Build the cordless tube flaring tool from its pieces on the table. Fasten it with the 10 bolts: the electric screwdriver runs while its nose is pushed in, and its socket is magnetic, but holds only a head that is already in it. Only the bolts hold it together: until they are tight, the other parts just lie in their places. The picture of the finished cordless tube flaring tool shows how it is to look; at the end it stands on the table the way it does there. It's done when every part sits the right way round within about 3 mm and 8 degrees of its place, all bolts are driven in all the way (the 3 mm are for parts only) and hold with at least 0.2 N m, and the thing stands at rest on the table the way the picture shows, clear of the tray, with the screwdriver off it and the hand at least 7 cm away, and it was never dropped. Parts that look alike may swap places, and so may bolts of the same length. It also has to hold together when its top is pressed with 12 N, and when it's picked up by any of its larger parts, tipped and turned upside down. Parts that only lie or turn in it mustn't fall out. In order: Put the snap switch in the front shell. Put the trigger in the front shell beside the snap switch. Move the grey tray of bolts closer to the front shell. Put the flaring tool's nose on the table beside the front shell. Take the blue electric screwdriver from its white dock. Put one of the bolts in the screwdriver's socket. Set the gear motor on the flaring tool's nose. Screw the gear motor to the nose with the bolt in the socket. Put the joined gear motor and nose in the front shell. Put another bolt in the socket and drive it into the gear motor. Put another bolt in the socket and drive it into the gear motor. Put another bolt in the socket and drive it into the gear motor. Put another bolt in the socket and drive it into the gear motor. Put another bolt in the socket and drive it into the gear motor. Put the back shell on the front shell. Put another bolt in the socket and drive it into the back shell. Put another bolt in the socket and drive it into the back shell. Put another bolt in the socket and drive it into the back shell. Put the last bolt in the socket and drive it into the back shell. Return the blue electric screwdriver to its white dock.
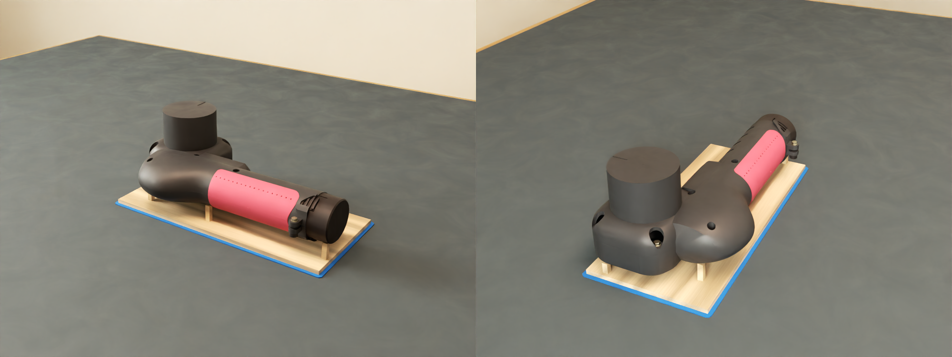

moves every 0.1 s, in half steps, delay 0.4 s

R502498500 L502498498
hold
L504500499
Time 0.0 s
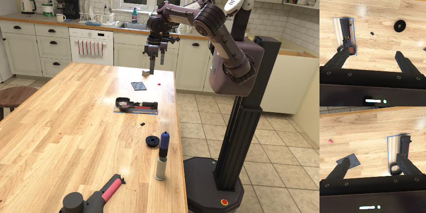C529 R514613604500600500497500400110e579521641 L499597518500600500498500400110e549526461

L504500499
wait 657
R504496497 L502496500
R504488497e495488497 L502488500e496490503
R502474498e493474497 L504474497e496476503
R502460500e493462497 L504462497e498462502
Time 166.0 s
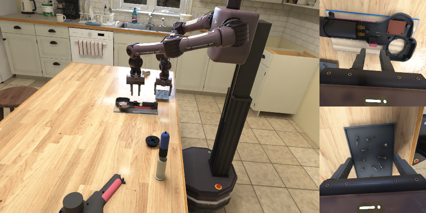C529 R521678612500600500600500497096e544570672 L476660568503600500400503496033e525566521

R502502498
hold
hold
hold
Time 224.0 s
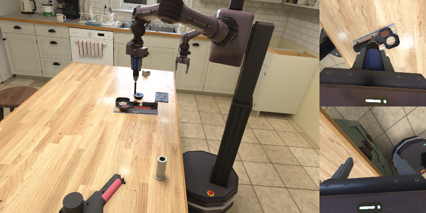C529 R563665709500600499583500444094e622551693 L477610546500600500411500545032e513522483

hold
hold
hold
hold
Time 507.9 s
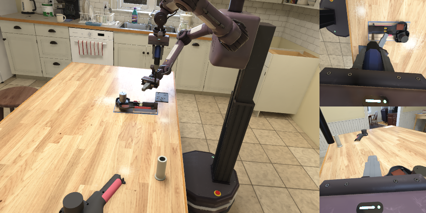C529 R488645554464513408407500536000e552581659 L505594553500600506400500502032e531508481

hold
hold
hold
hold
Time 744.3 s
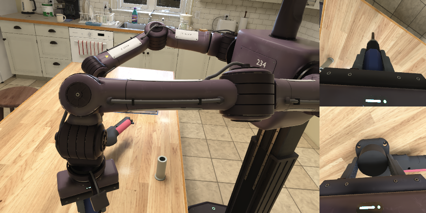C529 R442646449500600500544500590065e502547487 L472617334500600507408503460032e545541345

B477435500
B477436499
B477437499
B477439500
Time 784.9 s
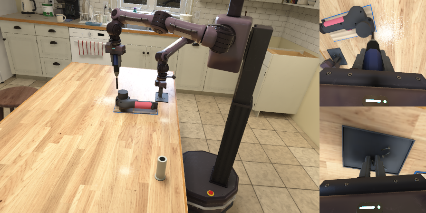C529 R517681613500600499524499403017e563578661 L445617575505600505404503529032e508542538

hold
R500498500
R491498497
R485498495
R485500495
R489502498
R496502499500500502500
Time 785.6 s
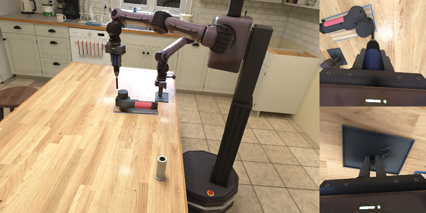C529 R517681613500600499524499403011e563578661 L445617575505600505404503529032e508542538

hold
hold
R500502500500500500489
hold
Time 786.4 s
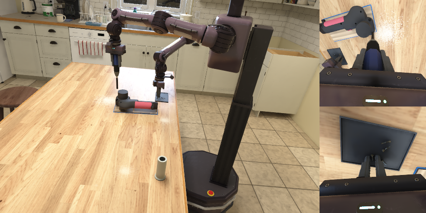C529 R514681612500600499525499403011e561579658 L445617575505600505404503529032e508542538

hold
hold
hold
hold
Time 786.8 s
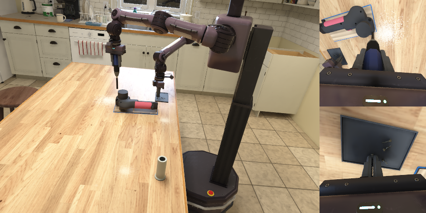C529 R513681613500600500524500403001e561578658 L445617575505600505404503529032e508542538

hold
hold
hold
hold
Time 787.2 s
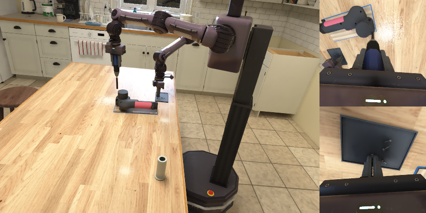C529 R513681612500600500525500403002e561578658 L445617575505600505404503529032e508542538

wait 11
R504500497 L509496496500502500500
R504488497 L520494496502514500500e494488477
R504470497498498500500 L536490498504530499500
R499458496495480507500 L554484496508554499500e492458432
R497456492488456512500 L573482501512574498500
R492468491483436519500 L582482504516586499500
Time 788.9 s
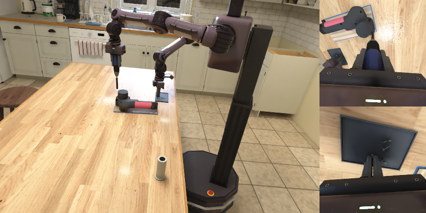C529 R513681612500600499525499403002e561579658 L445617575505600505405503531032e508542538

R490482490482424526500 L582484506518592499500
R488488488485420531500 L582484506518594501500e508474456
R490490488486420535500e524482532 L582488506519594503500
R489490486489420539500 L584490503521594502500
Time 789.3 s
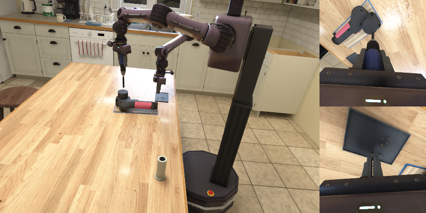C529 R512673611494600493547496412002e563574663 L457614576509599509429500570032e506533522

R489488486491422542500 L582494504523592502500
R489488486496424547500 L574502503523582504500
R490490488499426551500e520490519 L561508501519570505500
R490490488501430553500 L536518500513542502500e500502498
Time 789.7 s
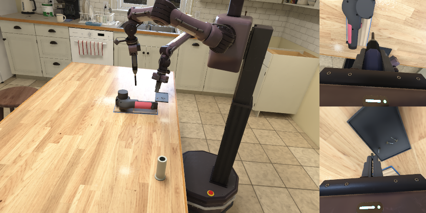C529 R509671608481595474589505455002e569570672 L475612577516598514493487599032e507527509

R490486490502432557500 L514526500504514499500
R490486488505434560500 L504518499
R492488489507438564500
R492486489510442567500
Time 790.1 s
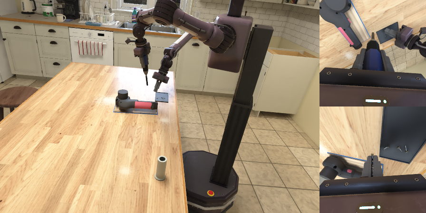C529 R507669605469584457592539509002e575567677 L489614578522596518549473583032e509526501

R492486489513444571500e514524501
R492486489515448573500e518536501
R492486489515454574500
R490486490518458576500e507534493
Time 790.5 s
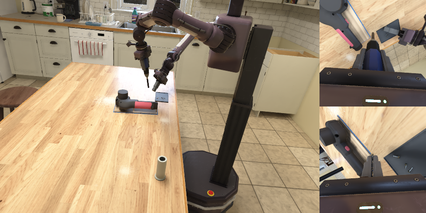C529 R504666603458569442550572549002e578567679 L490617578523596518551472582032e509527501

R490484490520462578500e508538490
R492484489520466580500
R494486489523470581500
R492486487523476581500
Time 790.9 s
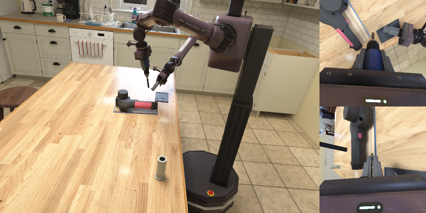C529 R502663600449550430485575565002e582573680 L490617578523596518551472582032e508527501

R489486486522482579500e497550474
R481492473517488560500
R470498457510494535500
R470500457505498517500
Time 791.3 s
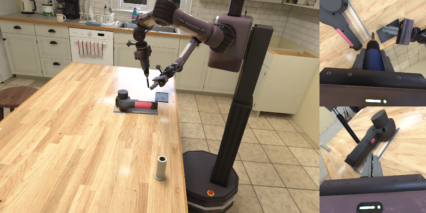C529 R500660598443529423433537564002e582580677 L490617578523596518551472582032e508527501

R478504467
R491502483
hold
R502498502 L504496501
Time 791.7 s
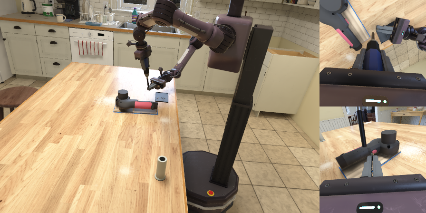C529 R494659591441514420420501560002e579589670 L490617578523596518551472582032e509527501

hold
hold
hold
hold
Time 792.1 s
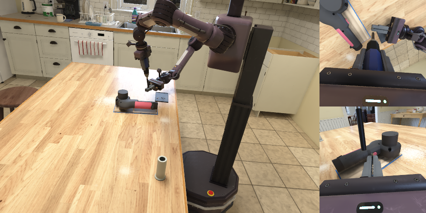C529 R492659588441514421420500560002e577591667 L490617578523596518550472582032e509527501

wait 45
L494500503
L485504509
L485508509500502500500
L491508506
L496506503
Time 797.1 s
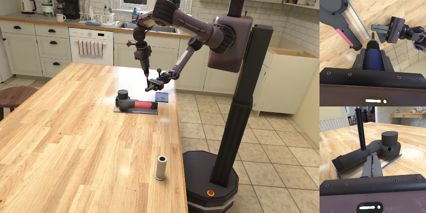C529 R492659588441514421420500560002e577591667 L490617578523596518551472582032e509527501

L502504500
R504496499 L502500500
L502498502
L505498503
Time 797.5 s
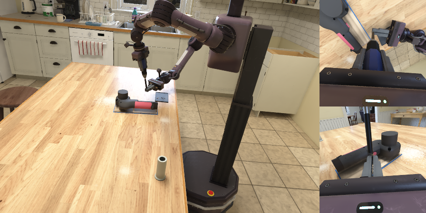C529 R492660588441514421420500560002e577591667 L486620580524596518551472581032e508528504

L506500501
L506500501
L504498501500500500500
hold
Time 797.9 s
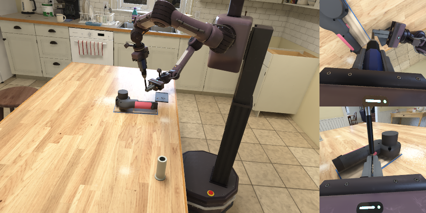C529 R492660588441514421420500560002e577591667 L486620580523596518551472581032e507529505

L506498501
hold
L506498501
L510498508494500503500
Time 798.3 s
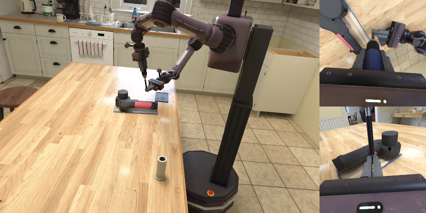C529 R492660588441514421420500560002e577591667 L486620580523596518551472581032e507529505

L515494518487498508500
L520494523481478509500
R502496500 L523494524479450506500
L520496523479432506500
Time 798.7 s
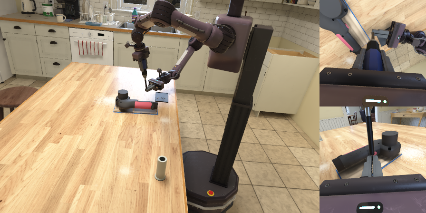C529 R492660588441514421420500560002e577591667 L487620581522596517551474582032e507529505

L520496521481428507500e500504547
L515498516487428506500
L509498506494428503500e497510507
L504498501500428500500e499502494
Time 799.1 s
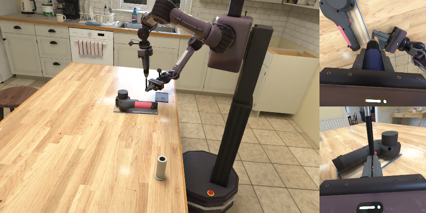C529 R492659588441514421420500560001e577591667 L490619586513599506529491595032e507527513

L500498498502430498500
L500498498502430498500
L502498498502428500500e494516487
L504498499500428500500e497506492
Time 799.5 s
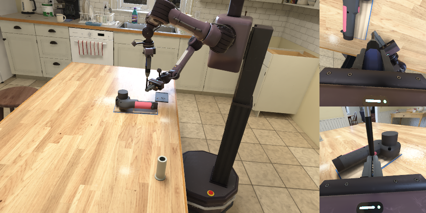C529 R492660588441514421420500560002e577591667 L493619589507600502475499597032e507528518

L504498499500430500500e502498498
L504498499500430500500
L502496500500430500500e497510496
L502498500500458498500
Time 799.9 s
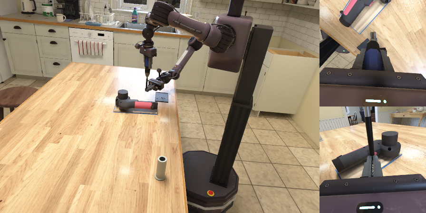C529 R492659588441514421420500560001e577591667 L492619589505600507428499569032e506530515

L502498498500498498500
L502498498500512500500
hold
hold
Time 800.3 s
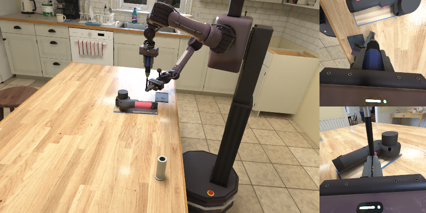C529 R492659588441514421420500560001e577591667 L492619589501600508403499525032e506531513

hold
hold
hold
hold
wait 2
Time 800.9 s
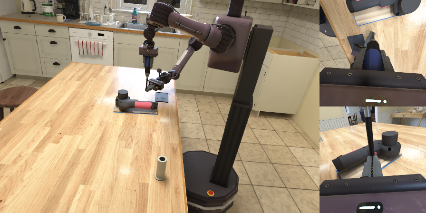C529 R492659588441514421420500560001e577591667 L492619589502600508404499529032e506531513

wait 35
R502498500500500500514
R502500500500500500509
hold
hold
hold
L504486499
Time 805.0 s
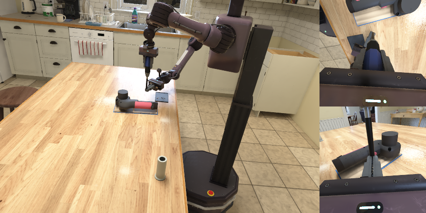C529 R492659588441514421420500560001e577591667 L492619589502600508404499529032e506531513

L504476499
L504470499e507476503
L504470497e511466506
L502478498
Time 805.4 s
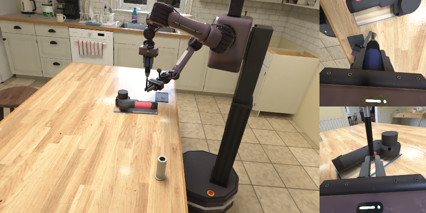C529 R492660588441514421420500560010e577591667 L492619589502600508404499529032e506531513

hold
hold
hold
hold
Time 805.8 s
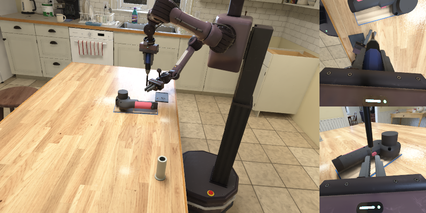C529 R492660588441514421420500560010e577591667 L493614589502600508404499529032e508526513

L504496499
hold
hold
hold
hold
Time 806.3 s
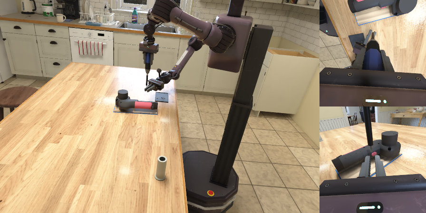C529 R492660588441514421420500560010e577591667 L492614589502600508404499529032e508525513

hold
hold
hold
hold
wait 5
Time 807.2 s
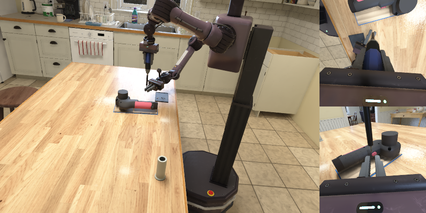C529 R492660588441514421420500560010e577591667 L492613589502600508404499529032e508525513

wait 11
R505496503 L497498496
R515494516500500498500 L484498493
R520496523498502486500 L463500486
R522500520491506459500 L439504478
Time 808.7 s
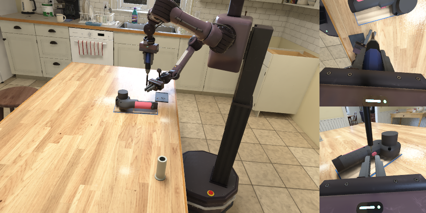C529 R492660588441514421420500560010e577591667 L492613589502600508404499529032e508525513

R519506515486512435500 L424506471
R518508509485520426500 L415506468e499504514
R518506507484526422500 L421510469
R518506509486530421500 L441520474
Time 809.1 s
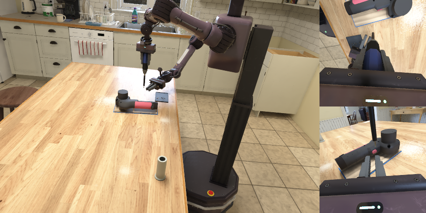C529 R495659592441518421421509561010e579589670 L486614587502600508404499529032e508526513

R518508511486534423500 L466532482500500500500
R520508511489540425500e495474507 L486534488
R518506511491544426500 L495524493
R518506511492548430500 L499510494
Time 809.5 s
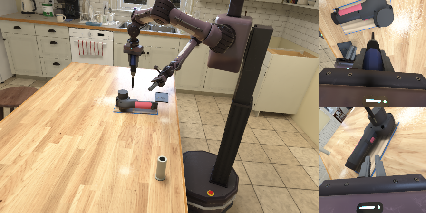C529 R498661594445542427452555568010e582581677 L468617580502600508404500529032e507527514

R520508511494552434500
R521506513497556436500
R519504513499560439500e471490485
R519504513502564443500 L504496499
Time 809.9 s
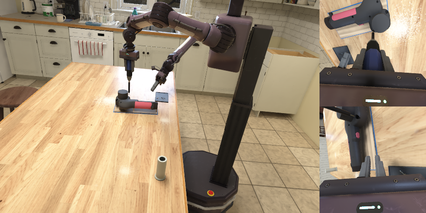C529 R502663597455565439512572568010e582575679 L464624578503600508404500529032e506531515

R519504513504566444500
R522506512507570448500
R522504512510572454500
R521504513513574457500e456504459
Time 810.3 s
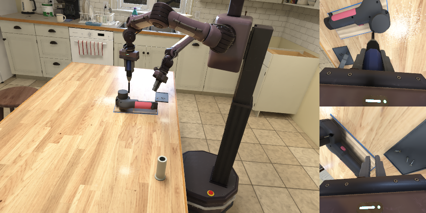C529 R506665600466583455570554547010e579573678 L464624578502600508404500529032e506532515

R521504513515576461505
R521502513520576466500
R521508513521570472500
R518526509518556478500
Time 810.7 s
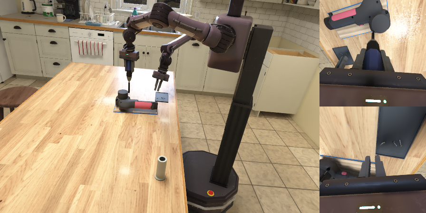C529 R510666603481595474598520502010e573574673 L464624578502600508404500529032e506532515

R513540506512538488505
R509538503505518495497
R504526501
R504512499500500500500
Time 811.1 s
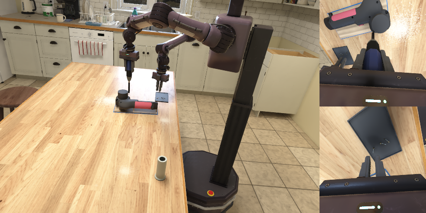C529 R513668606496600495587501451015e564576663 L464624578502600508404500529032e506532515

R502504502
hold
hold
hold
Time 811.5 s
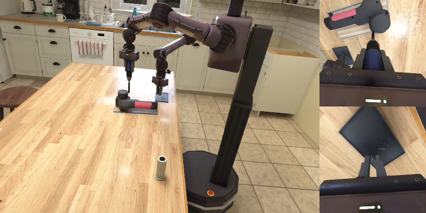C529 R515675607500600499580499440012e562580658 L464624578502600508404500529032e506532515

hold
hold
hold
hold
hold
